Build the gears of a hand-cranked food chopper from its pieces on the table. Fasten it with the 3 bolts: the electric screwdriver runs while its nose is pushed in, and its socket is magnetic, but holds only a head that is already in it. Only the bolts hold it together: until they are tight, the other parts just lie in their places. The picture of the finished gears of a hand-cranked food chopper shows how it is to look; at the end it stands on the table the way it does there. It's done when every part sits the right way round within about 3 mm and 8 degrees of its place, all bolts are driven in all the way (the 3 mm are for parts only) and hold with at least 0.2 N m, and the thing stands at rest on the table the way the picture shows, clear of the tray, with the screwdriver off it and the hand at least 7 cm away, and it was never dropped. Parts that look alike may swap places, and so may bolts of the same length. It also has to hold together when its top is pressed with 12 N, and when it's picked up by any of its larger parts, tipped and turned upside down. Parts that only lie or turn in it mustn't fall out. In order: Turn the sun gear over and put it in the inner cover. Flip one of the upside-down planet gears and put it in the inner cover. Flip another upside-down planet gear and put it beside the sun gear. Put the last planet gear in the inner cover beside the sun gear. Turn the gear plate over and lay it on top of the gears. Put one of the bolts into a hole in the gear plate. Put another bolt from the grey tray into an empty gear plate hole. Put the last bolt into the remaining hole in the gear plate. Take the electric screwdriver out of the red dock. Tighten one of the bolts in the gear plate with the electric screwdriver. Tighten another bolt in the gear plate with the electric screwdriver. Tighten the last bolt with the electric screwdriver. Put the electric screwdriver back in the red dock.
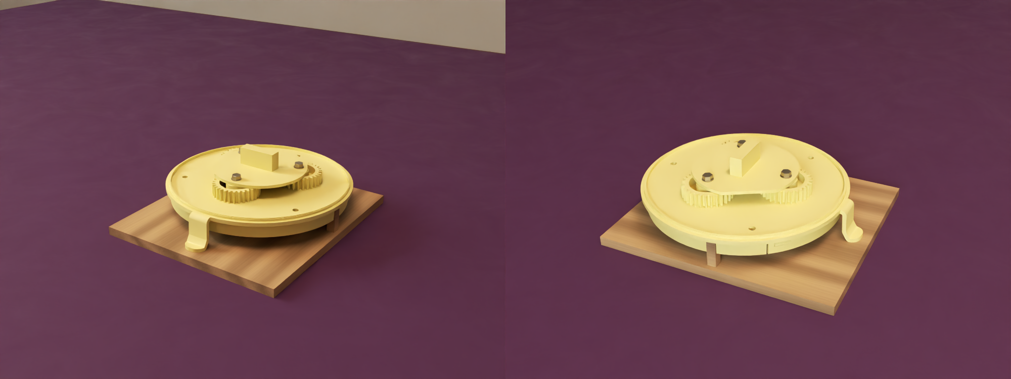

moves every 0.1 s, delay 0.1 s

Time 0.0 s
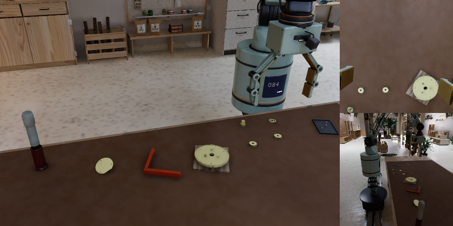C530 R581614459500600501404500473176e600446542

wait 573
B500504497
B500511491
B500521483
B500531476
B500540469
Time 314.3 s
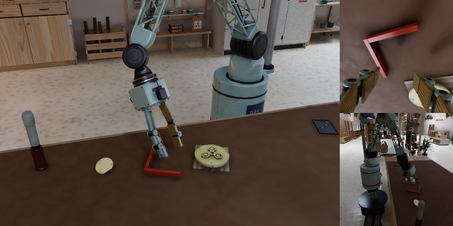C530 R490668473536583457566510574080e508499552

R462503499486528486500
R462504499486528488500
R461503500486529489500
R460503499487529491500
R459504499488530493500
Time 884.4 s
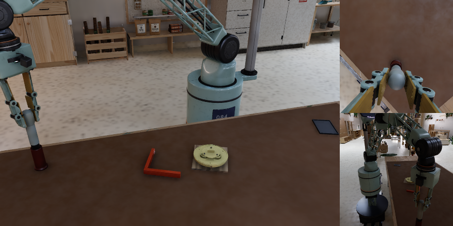C530 R376635468505600497444500417036e459509539

hold
hold
R500500500500500500500
hold
hold
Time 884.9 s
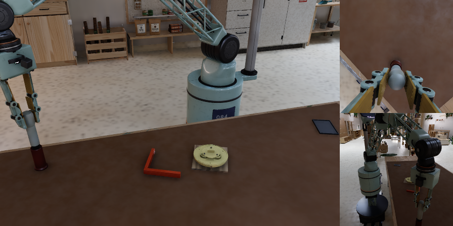C530 R376635468505600497444500417036e459509539

hold
hold
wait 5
R500500500500500500519
hold
hold
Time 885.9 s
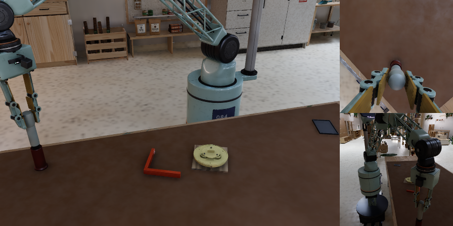C530 R376635468505600497444500417053e459509539

hold
hold
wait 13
R500498500
R500494500
R500486500
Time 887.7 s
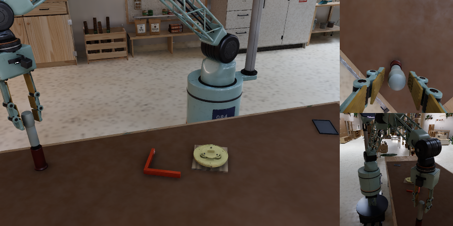C530 R376634468505600497444500417056e459509539

R500478500
R500470501
R500466501
R500465500
R500467500
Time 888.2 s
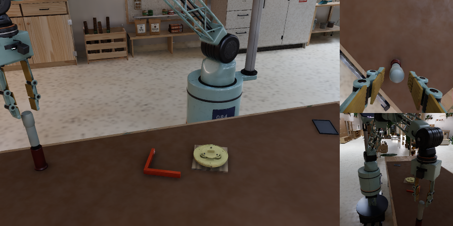C530 R376620468504600496444499417056e462505542

R500471499
R500476500
R500485499
R500493500
R500498500
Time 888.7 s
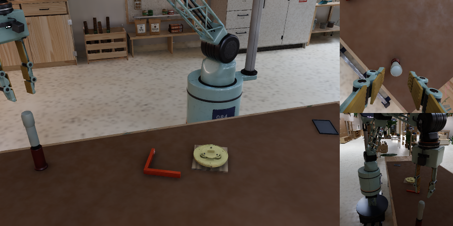C530 R376608468504600496444499417056e464503542

hold
hold
hold
hold
hold
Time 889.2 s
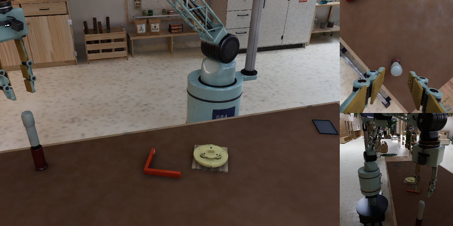C530 R376607468505600497444500417056e463503542

hold
hold
hold
hold
hold
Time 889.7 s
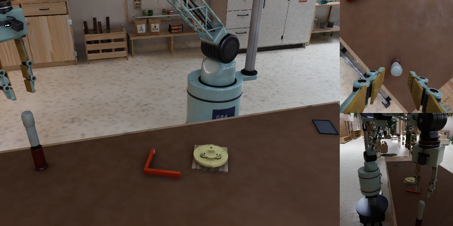C530 R376607468505600497444500417056e463503542

done
